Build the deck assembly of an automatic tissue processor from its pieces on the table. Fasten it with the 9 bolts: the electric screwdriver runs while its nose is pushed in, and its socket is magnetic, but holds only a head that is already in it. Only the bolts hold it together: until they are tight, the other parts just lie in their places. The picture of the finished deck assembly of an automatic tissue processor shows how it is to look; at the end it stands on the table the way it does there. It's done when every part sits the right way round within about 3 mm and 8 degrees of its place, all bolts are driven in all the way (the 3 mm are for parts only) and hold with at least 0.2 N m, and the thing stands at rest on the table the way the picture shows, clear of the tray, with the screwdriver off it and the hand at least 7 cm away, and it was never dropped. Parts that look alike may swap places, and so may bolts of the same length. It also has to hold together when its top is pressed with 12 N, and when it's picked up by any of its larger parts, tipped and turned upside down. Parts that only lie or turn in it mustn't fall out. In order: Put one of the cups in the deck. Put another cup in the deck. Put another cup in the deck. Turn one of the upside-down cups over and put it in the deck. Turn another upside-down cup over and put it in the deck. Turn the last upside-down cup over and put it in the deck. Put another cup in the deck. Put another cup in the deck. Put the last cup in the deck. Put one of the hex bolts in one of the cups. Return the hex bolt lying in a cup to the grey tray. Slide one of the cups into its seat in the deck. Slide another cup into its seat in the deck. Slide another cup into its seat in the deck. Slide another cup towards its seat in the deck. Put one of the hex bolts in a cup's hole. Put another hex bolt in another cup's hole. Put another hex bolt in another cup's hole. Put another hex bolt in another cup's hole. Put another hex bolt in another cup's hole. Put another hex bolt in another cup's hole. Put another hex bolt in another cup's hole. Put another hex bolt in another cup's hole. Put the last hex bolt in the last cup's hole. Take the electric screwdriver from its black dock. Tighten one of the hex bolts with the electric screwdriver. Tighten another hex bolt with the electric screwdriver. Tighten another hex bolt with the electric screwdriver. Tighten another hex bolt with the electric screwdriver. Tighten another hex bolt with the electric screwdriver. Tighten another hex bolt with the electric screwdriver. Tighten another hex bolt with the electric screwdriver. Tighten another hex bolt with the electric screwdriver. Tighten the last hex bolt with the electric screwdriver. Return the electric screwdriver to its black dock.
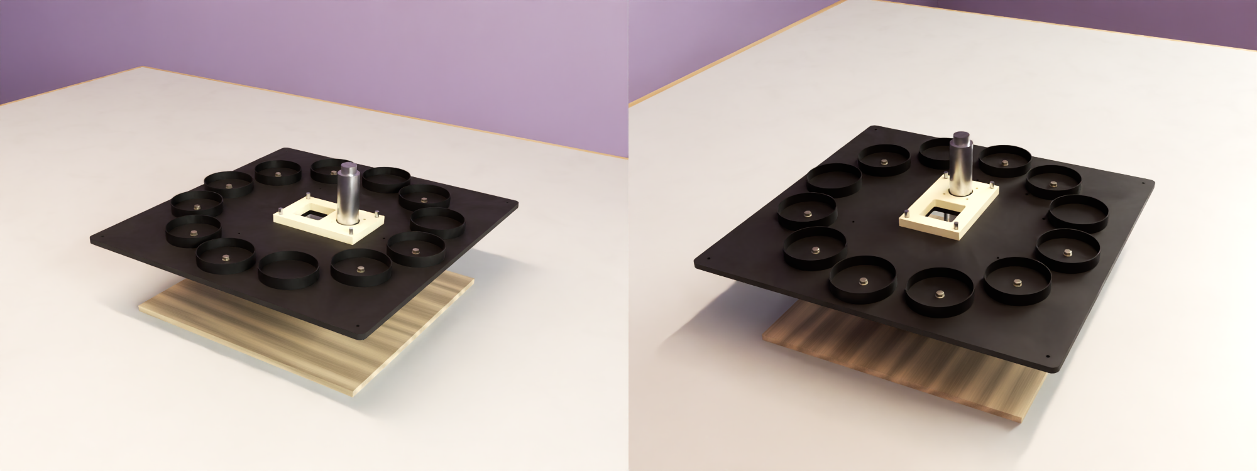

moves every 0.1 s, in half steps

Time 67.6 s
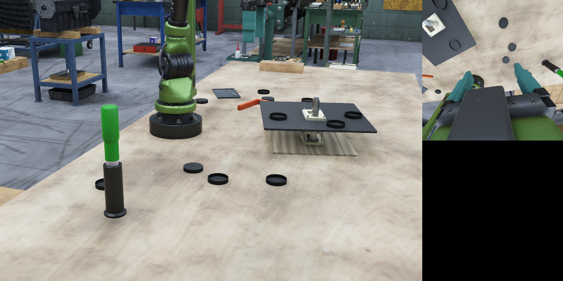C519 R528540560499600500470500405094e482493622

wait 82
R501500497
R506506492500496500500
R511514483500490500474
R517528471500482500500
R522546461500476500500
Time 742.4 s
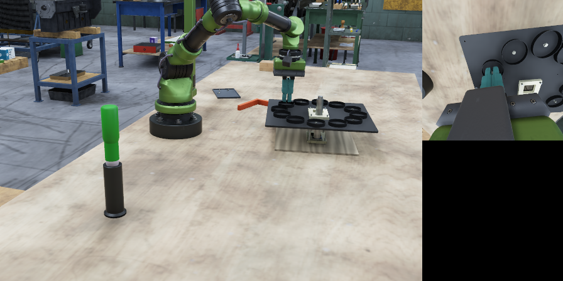C519 R563599637500600500600500495004e510523583

R500506500
R500506500
R499506498
hold
R497502499
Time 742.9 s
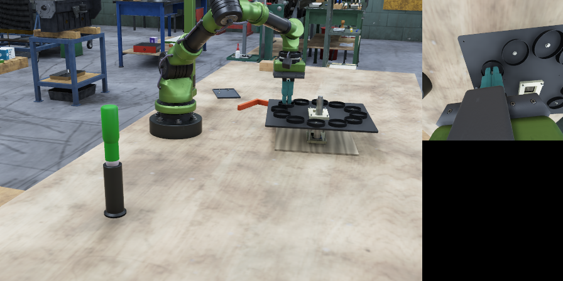C519 R563600637500600500600500495004e510523582

hold
R501500497
R503500497
hold
R501500504
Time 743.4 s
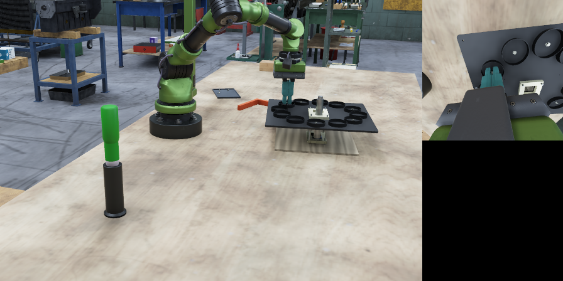C519 R563600636500600500600500495004e510523582

R499500504
hold
R497500499
hold
R499502498
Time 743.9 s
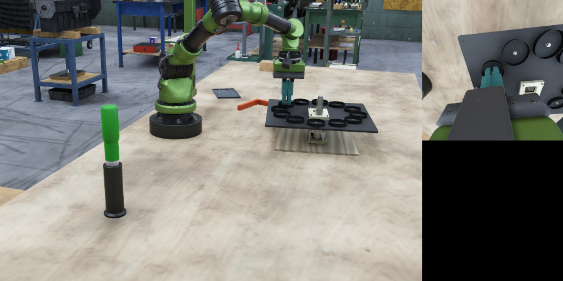C519 R563600637500600500600500495004e510523582

R501504497
hold
R500502500
R501502502
hold
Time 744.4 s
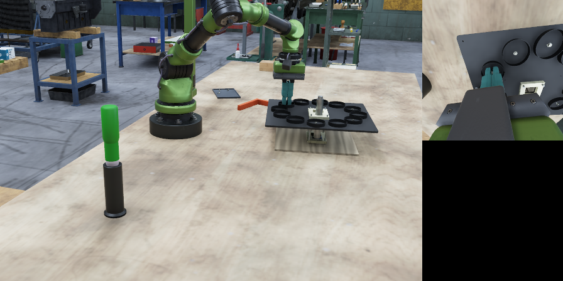C519 R563601636500600500600500495004e511523582

R500500500
R497500499
R499500498
hold
hold
hold
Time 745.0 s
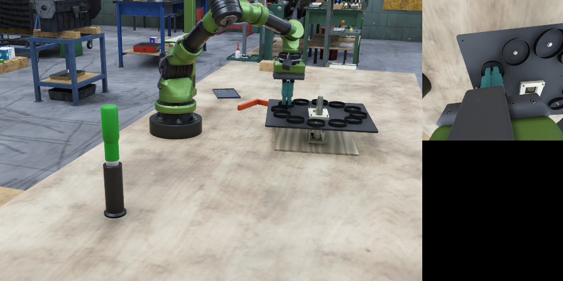C519 R563601636500600500600500495004e510523582

R501502502
hold
hold
hold
hold
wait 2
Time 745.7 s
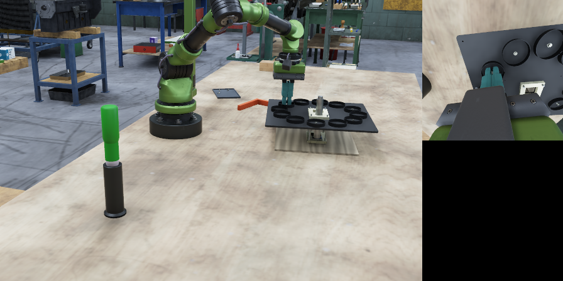C519 R563601636500600500600500495004e511523582

hold
hold
hold
hold
hold
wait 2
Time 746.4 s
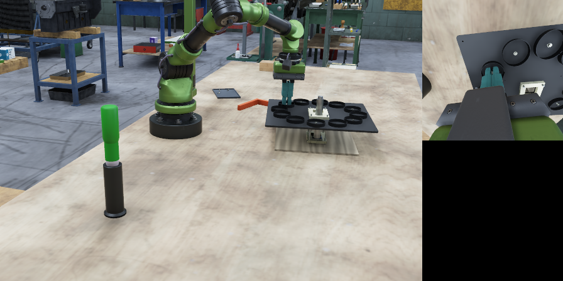C519 R563601636500600500600500495004e511523582

hold
hold
R500500500500504500500
R500502500500520500500
R500502500500542500500e502502499
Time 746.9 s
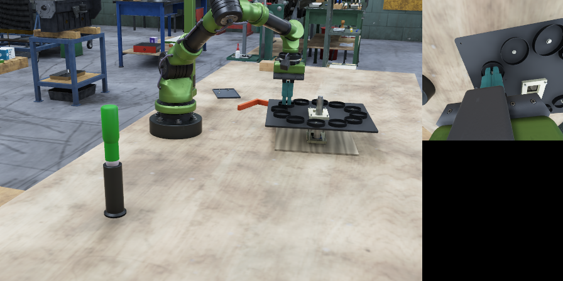C519 R563601636500600500599500484004e511523582

R500502500500568500500
R500504500500586500500e499496503
R500502500500594500500
R500502500500598500500e498492505
R500502500500598500500
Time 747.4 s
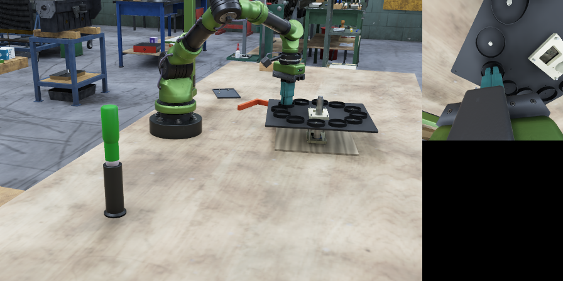C519 R563601636500600500553500415004e510522583

R500502500500596500500
R500502500500596500500e498492507
R500502500500598500500
R500502500500598500500
R500502500500596500500e497490510
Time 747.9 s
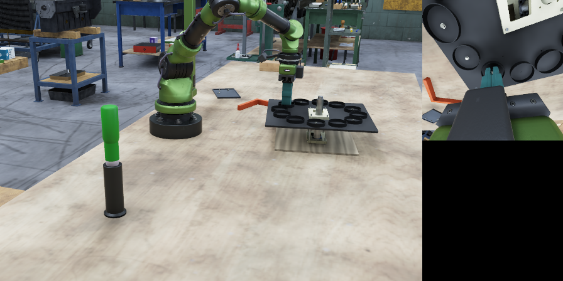C519 R563601637500600500465500407004e509518586

R500502500500596500500
R500502500500598500500
R500502500500598500500e496488512
R500502500500596500500
R500502500500596500500
